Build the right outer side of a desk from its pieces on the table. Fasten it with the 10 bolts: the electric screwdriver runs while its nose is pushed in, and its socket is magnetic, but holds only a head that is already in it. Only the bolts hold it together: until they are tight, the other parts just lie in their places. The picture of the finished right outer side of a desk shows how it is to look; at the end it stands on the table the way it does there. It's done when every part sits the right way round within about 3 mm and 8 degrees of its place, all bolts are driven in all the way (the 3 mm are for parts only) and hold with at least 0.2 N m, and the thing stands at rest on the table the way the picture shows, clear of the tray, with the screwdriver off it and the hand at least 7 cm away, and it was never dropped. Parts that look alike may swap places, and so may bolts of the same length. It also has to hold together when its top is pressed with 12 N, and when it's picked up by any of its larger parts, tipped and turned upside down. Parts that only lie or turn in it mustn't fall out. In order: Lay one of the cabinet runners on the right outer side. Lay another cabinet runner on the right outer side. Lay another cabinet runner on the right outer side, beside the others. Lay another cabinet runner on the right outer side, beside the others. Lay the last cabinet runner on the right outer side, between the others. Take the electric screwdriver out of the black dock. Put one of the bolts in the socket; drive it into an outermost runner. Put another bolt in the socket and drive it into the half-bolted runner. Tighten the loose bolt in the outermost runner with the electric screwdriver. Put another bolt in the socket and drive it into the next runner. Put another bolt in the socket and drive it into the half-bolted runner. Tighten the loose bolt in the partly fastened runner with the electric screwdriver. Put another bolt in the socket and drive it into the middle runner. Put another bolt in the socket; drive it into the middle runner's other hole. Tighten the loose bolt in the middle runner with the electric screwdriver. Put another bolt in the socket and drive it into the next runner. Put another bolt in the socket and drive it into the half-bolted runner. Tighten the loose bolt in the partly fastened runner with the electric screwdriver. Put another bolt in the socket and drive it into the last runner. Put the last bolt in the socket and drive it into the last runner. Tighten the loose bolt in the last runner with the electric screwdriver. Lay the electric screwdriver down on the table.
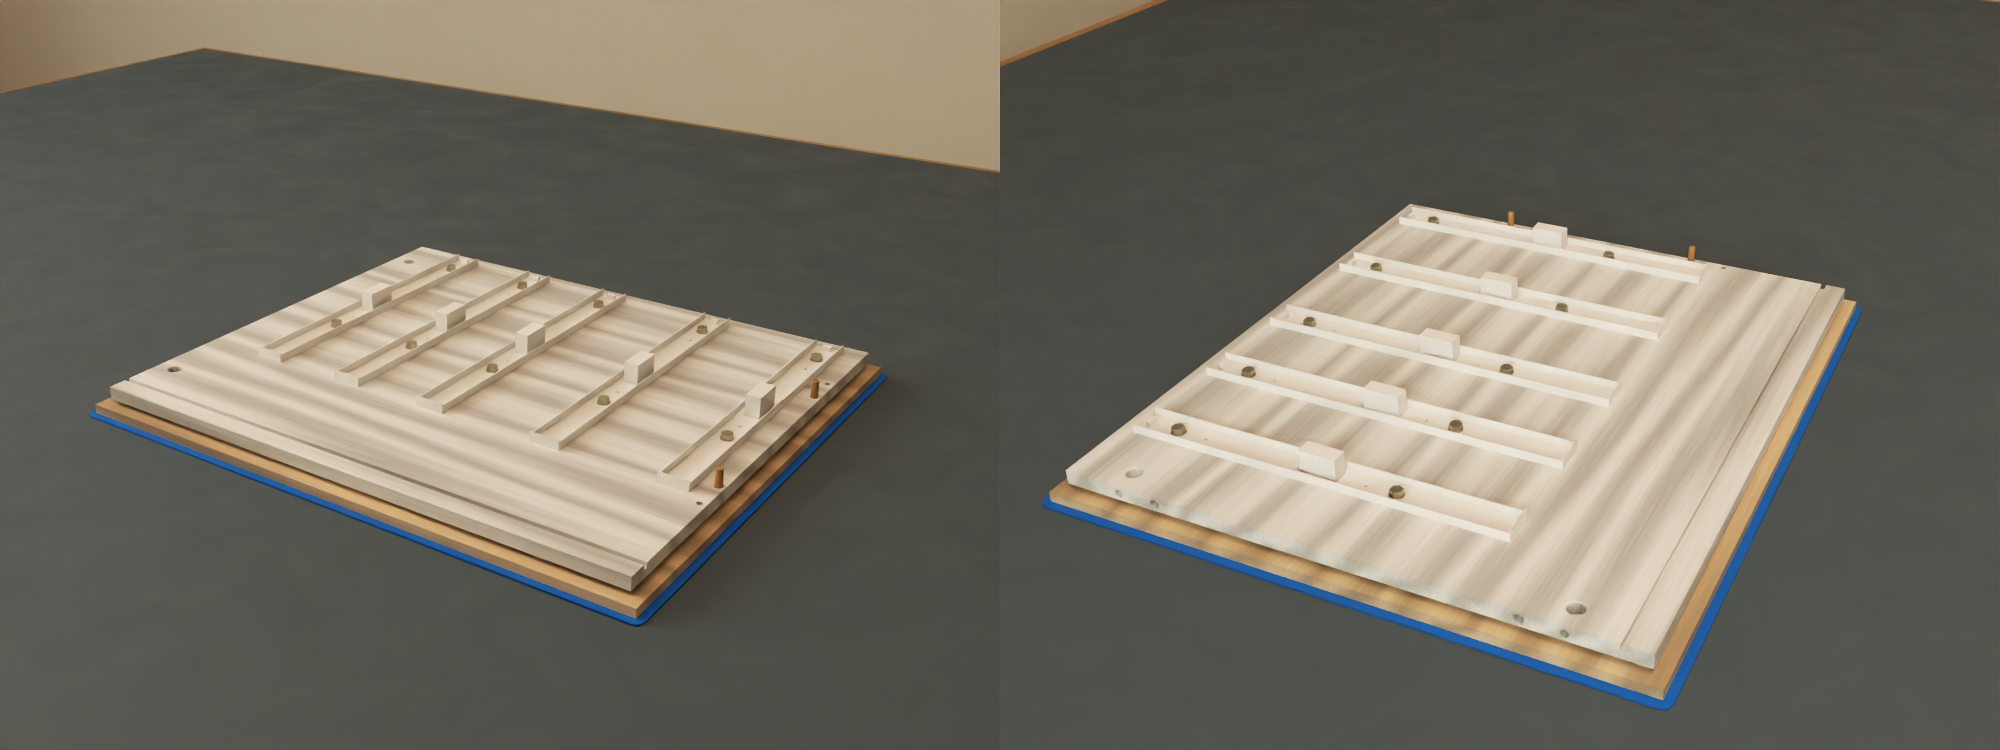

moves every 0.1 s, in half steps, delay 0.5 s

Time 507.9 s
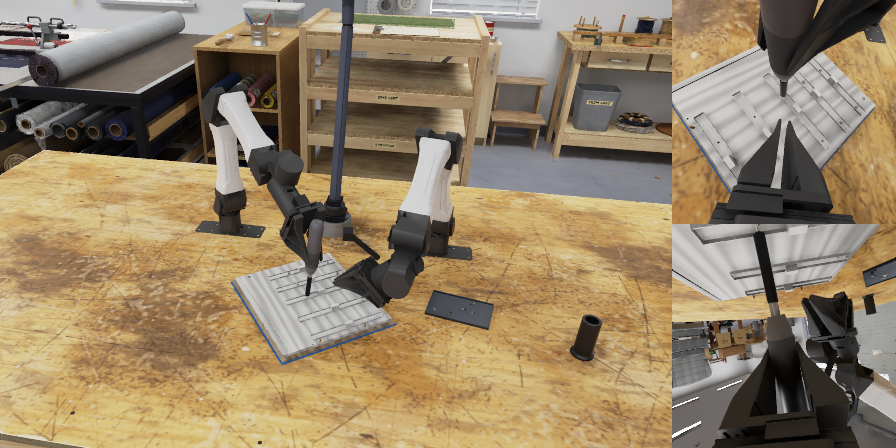C529 R495666499553546429580500560031 L506682500431566529532492594009

R506482488
R508482487493500493500
hold
hold
R510480486491500494500
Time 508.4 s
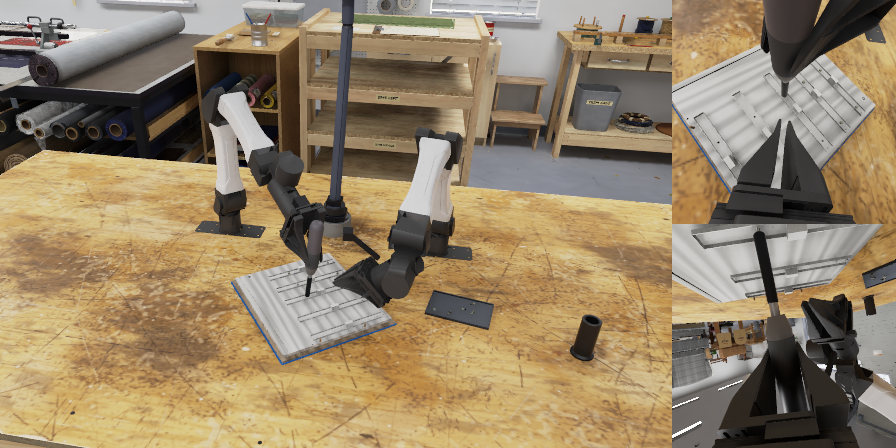C529 R495667500553546429581500559031 L506682500431566529532492594009

R506478491486500490500
R498474504480500485500
R490474514472500481500
R485478520471500479500
R487480516475500481500
R496484508
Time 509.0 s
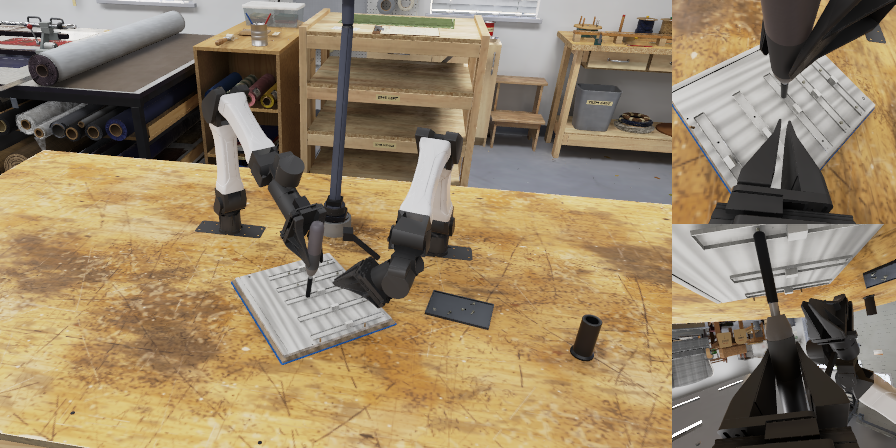C529 R495667499553546428581500559031 L506682500431566529532492594009

hold
hold
hold
hold
hold
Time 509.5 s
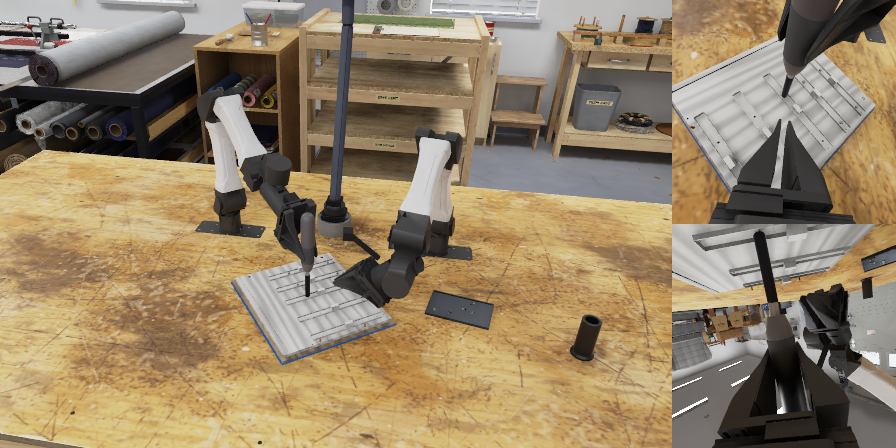C529 R491666504556529423581500559031 L506682500431566529532492594009

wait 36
R502492496496500498500 L503502498496502498500
R500504500501500502500 L511502495492506499500
R496522505507500507500 L525504490484512499500
R490544514515500511500 L540508484474518498500
R484564523520500515500 L556512475463526496500
R479580532525500519500 L573512471453536496500
R475588537529500521500 L586512469449544494500
R474584536530500523500 L594512471447550491500
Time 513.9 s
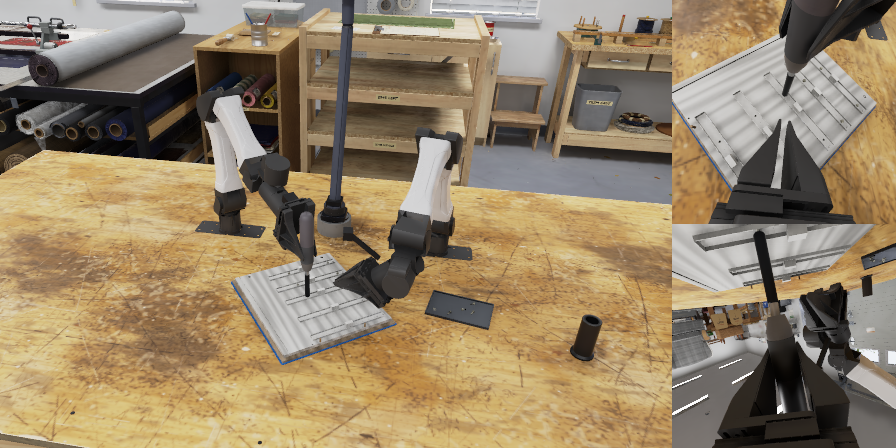C529 R491666504556529423581500559031 L507682499431567529533494594009

R474584536 L598514473448554488500
L600512479449556487500
R478568528525502519500 L599512485454558486500
R486540515515502511500 L596516491458560485500
R493516505506500505500 L596516494460562484500
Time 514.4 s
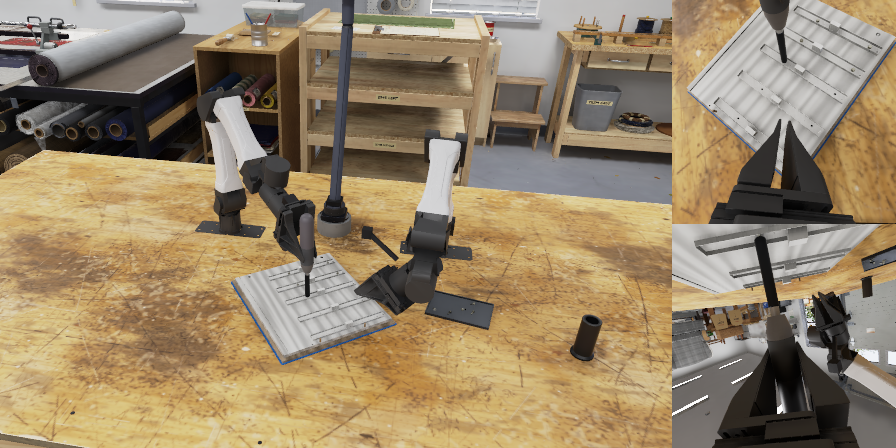C529 R492668504557530423581500559031 L520684494439576522554520581009

R500496497498500501500 L597518498463564482500
R505486494496500498500 L597516506466566480500
R503486493 L596516511471566479500
L592514516475566478500
L590514520480568478500
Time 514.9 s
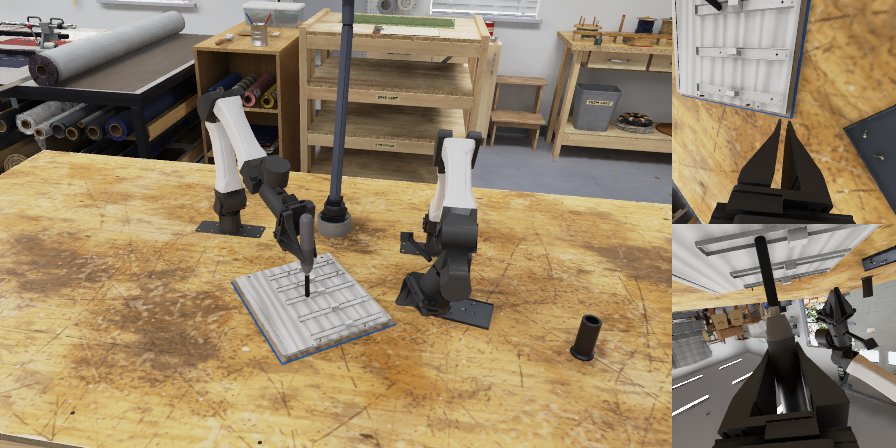C529 R491668504556529423581500559031 L543687489456589513585537537009

L584514522484568477500
L578516524488564479500
L568516524492556481500
L554514521496546483500
L539512517498534487500
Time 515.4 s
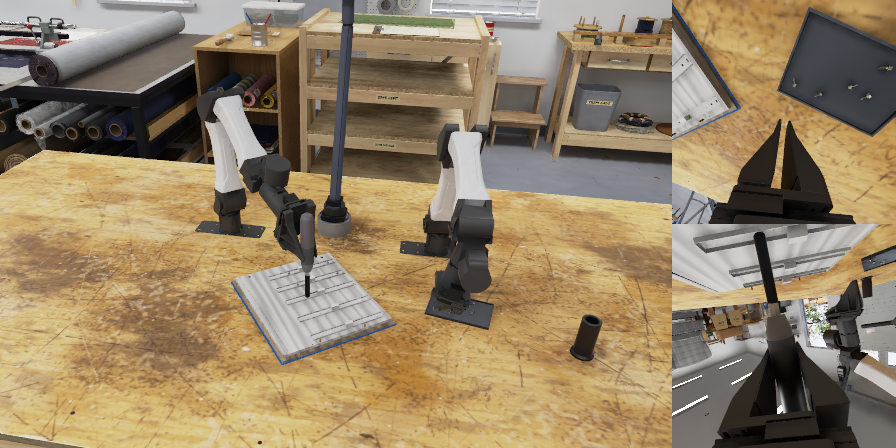C529 R492667504556529423581500559031 L565691490476597506595525480009

L525512512500522493500
L513508505
L506504501499504498500
L503502500
hold
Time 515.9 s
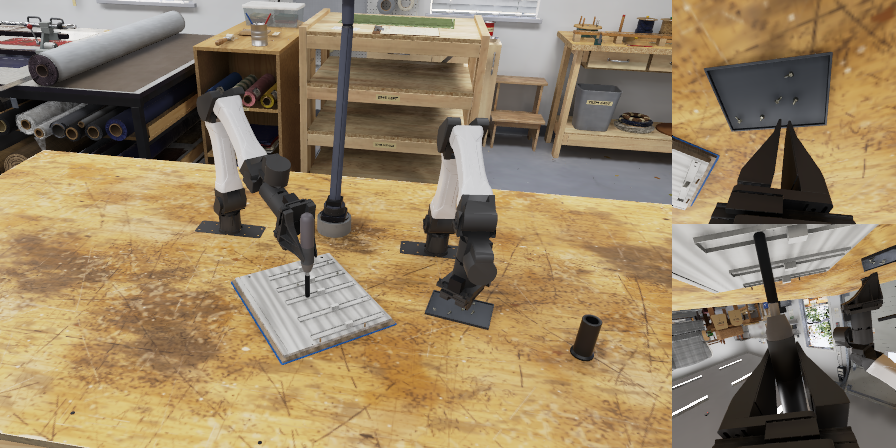C529 R492667504556529423581500559031 L582695496494600505576507436009

hold
hold
hold
hold
hold
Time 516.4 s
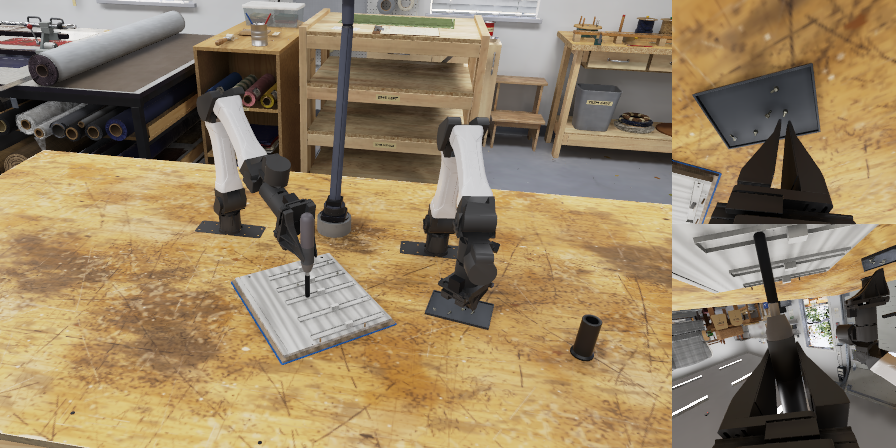C529 R492667504556529423581500559031 L585696497498600505570505429009

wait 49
L502500499
L502506499
L502512499500502500500
L500518500
L500520500
L502518499
L500512500
hold
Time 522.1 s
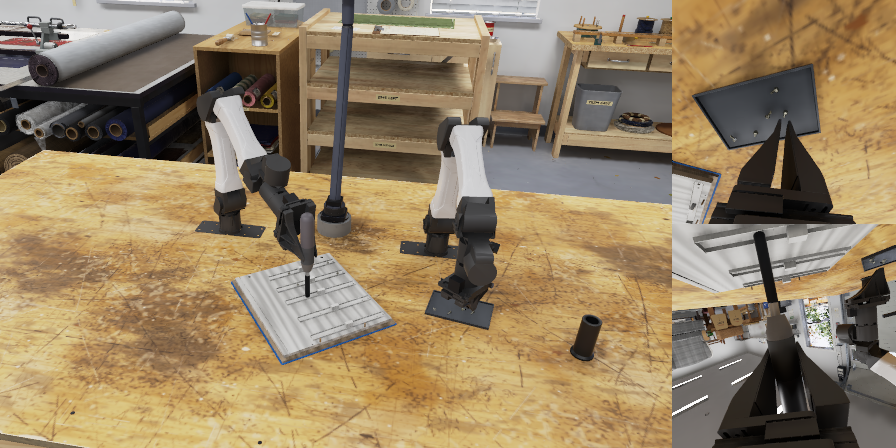C529 R492667504556529423581500559031 L585697497498600505570505429009

hold
hold
hold
hold
hold
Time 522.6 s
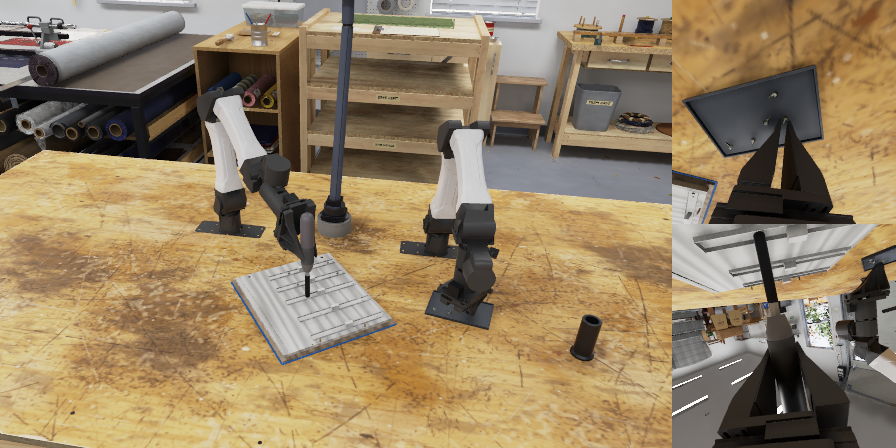C529 R492667504556529423581500559031 L585700497498600505570505428009

hold
hold
hold
hold
hold
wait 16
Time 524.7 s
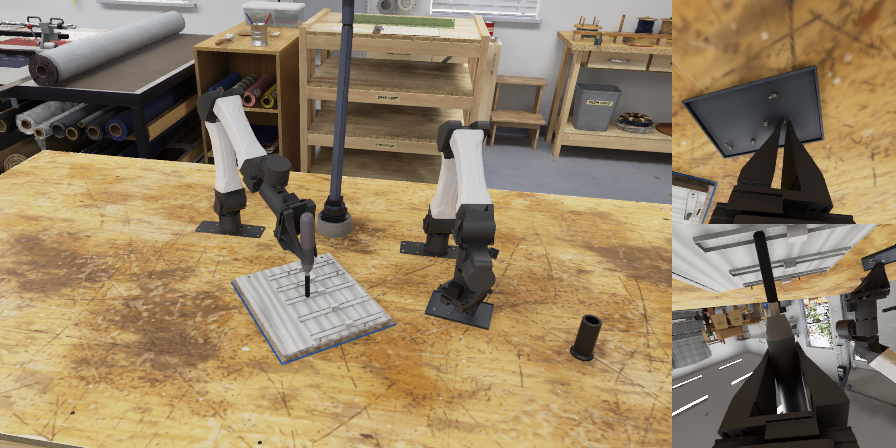C529 R492667504556529423581500559031 L585701497498600505570505428009

hold
L500502500500500500497
hold
hold
hold
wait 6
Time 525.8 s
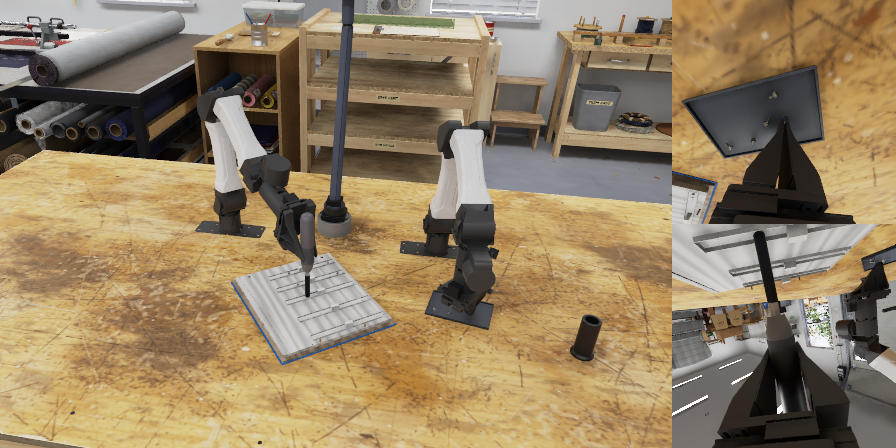C529 R492667504556529423581500559031 L585701497498600505570505428003

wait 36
R504490495
R506476491492500496500 L502496499
R508460487488500494500 L500492500
R508450487487500492500 L494484499501496502500
R506442488 L487478499501492504500
R508438490 L477472499503484508500
R505440489 L467470501506474513500
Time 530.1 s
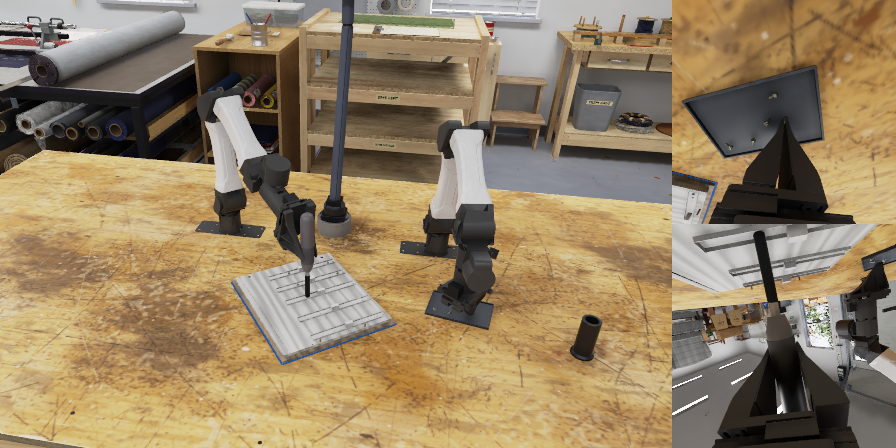C529 R492667504556529423581500559031 L585701497498600505570505428003

R506446491491502494500 L452470502510462518500
R509452491493504493500 L441474502513454522500
R511454492498510490500 L432478504517446525500
R517450496501516487500 L426480505520442525500
R524444503503524483500 L425482508524440524500
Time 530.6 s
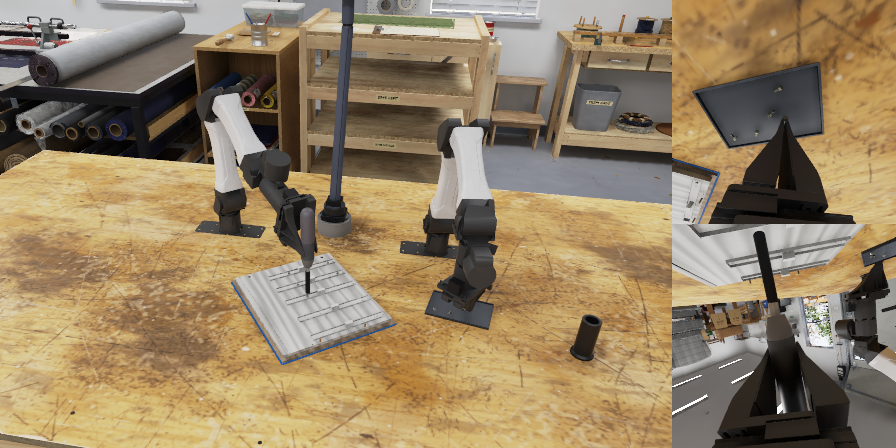C529 R492662504557528423581500559031 L583697497495600506573507432003

R529442507505530479500 L425482511527442525500
R534444513504538475500 L424482514532442524500
R540446519501544470500 L425482515536442524500
R541450520497546468500 L428482519538444522500
R544450521495546465500 L429482520539446521500
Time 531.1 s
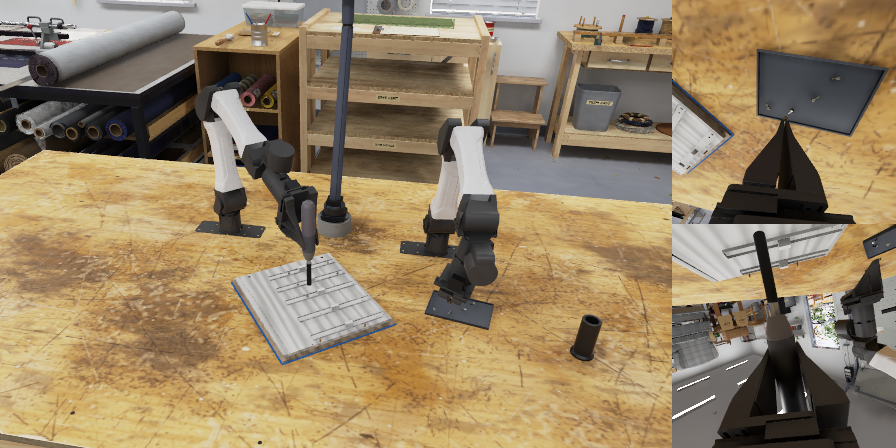C529 R493658504552531421584497554031 L569691498475596511590527465003

R541450520490546465500 L431482524544448521500
R539452521486546463500 L435482529548448520500
R538456520485542464500 L435482533550450519500
R539462517483536465500 L438480536551452518500
R532468512482528471500 L442478533549458514500
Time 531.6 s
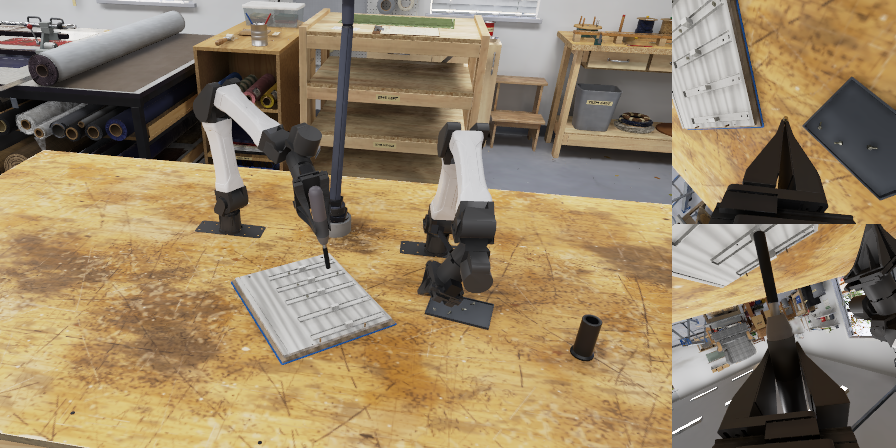C529 R499652509531533411595481526031 L552687501450585517587547518003

R526476506484522474500 L449476528544466513500
R517482500486516480500 L458478520534476510500
R514484495 L467480516525482507500
R508484494 L479482512515490504500
R504484495495506489500 L489486508508494501500
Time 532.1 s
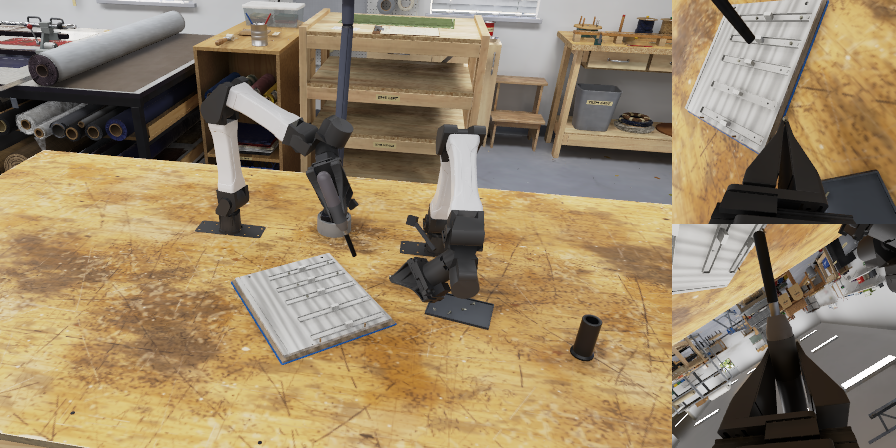C529 R507646515506525403592462496031 L536683508430568522562542567003

L493492505
hold
hold
hold
hold
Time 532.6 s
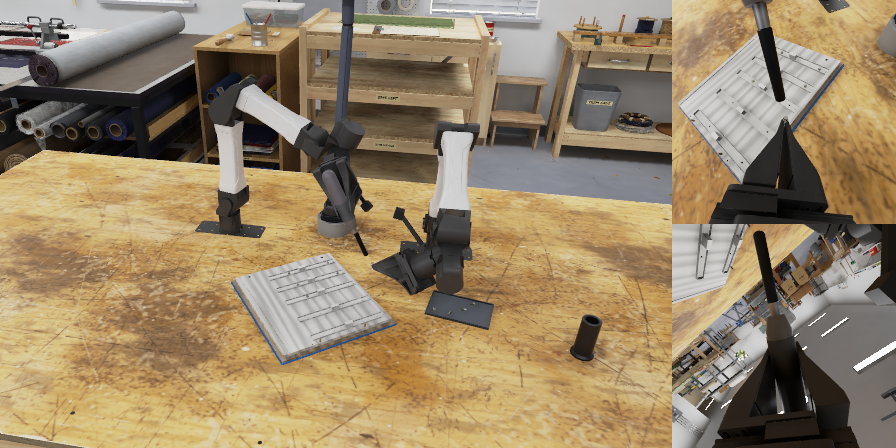C529 R511646517499519402589455490031 L528678513421557524544526586003

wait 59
L497496500500500500500
L493490500497500495500
L488484501495498489500
R502484496494502492500 L490482502
R505486497 L491484504500498497500
R506488498497502492500 L495490503
R505488497497502492500 L496492501501498502500
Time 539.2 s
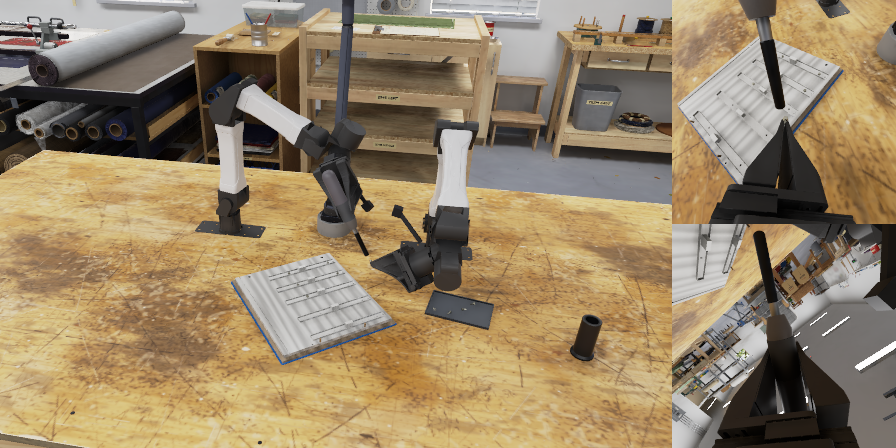C529 R511646517498519402588454490031 L527677514421557524544524587003

R506490498497500492500 L496494498
L496496498502500503500
R508492497 L496494498502500503500
R509492499
R510490500499498491500 L493494497
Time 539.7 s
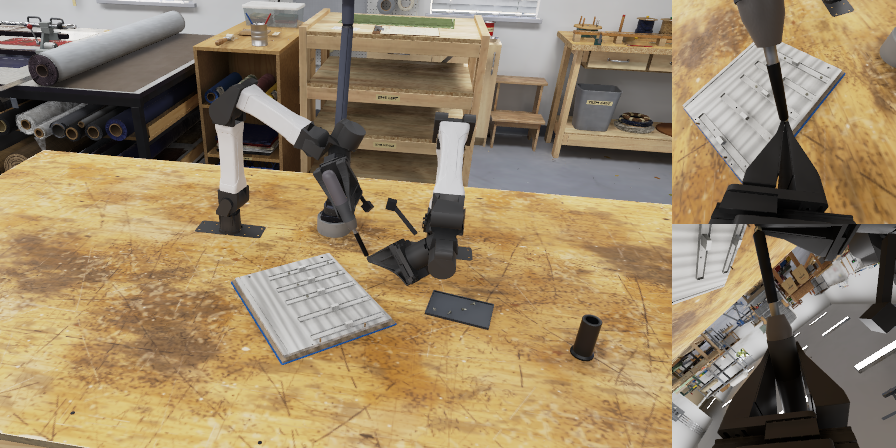C529 R511646517498519402588454490031 L525674514424561522544524587003

R512488499 L493494497502498503500
R512490499 L496492498513492501500
R510490500499498491500 L497492500524488496500
L498492501530484494500
R512488499498498490500 L498492501531484493500
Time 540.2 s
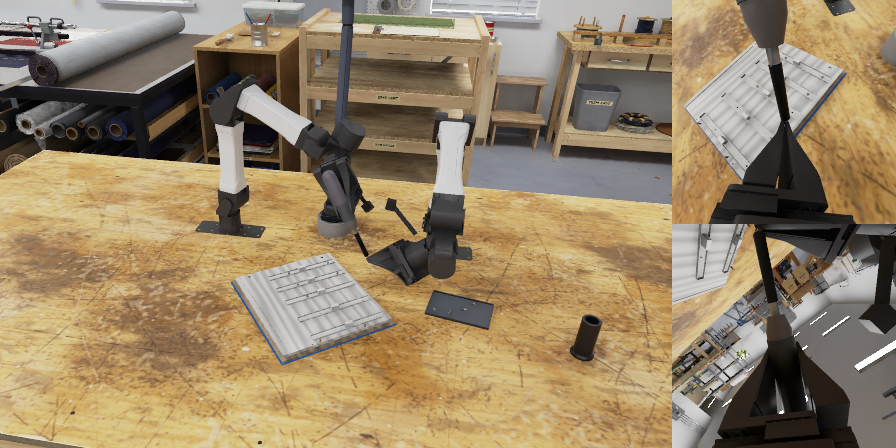C529 R511646517498519402588454490031 L525674513424561521544525586003

R509488499 L497492502533484494500
R509488499496496491500 L498492501533484494500
R510486498491484494500 L497492502522488497500
R512484496482470495500 L495490503
R513480498476460497500 L496490501505498504500
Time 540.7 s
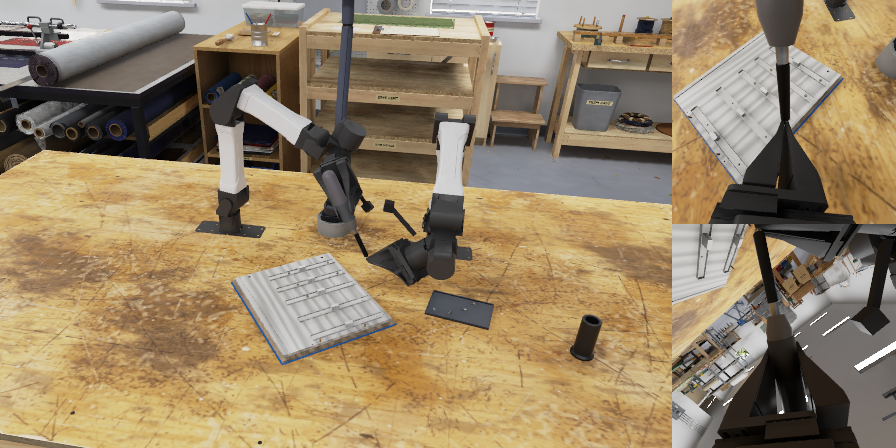C529 R511646517498519402589455489031 L525674514425562524540513591003

R513478501473458499500
R511478502473458499500
R509478503474460498500
R511478505474460498500
R509476506474460498500
